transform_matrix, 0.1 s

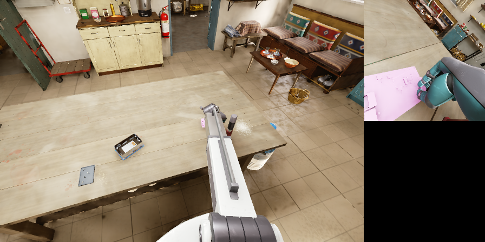R 718 -308 38, 0 -1 -100, 36 -93 1, 5, tips 15 36 122, 23 53 121, 6 59 123, -8 29 64, -17 31 56. Base. Camera 31 148 905, 65 -19 -73, -27 -96 0
matrix: 0.932 0.361 -0.002 0.718 0.361 -0.932 -0.008 -0.308 -0.005 0.007 -1.000 0.038; gripper: 0.005; thumb: 0.015 0.036 0.122; index: 0.023 0.053 0.121; middle: 0.006 0.059 0.123; ring: -0.008 0.029 0.064; little: -0.017 0.031 0.056
base: 0.000 0.000 0.000

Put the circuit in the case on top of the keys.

matrix: 0.933 0.361 -0.003 0.720 0.361 -0.933 -0.008 -0.285 -0.006 0.006 -1.000 0.045; gripper: 0.000; thumb: 0.016 0.049 0.116; index: 0.022 0.049 0.120; middle: 0.005 0.049 0.119; ring: -0.008 0.029 0.063; little: -0.017 0.031 0.057
